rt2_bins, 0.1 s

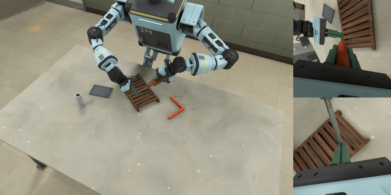R 506 61 82, -23 51 -83, 91 42 0, 2. L 457 165 183, 30 -64 -71, -29 64 -71, 29. Base. Camera 1301 524 1118, -58 -28 -76, -43 90 0

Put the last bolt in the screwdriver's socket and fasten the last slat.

0 128 128 128 128 128 128 255 129 127 127 128 128 128 255 128 128 128
